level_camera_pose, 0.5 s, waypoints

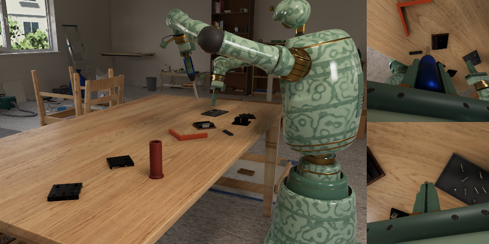R 159 351 1767, -19 97 -14, -8 13 99, 2. L 27 137 1448, 24 96 17, -6 -16 98, 34. Base. Camera 427, 0 25 97, 100 0 0
R540588692481597486492513599002 L507534612524596517494484598034 B500500500

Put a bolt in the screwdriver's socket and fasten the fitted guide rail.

R540577667448575460448509585003 L510540633540587530490471595000
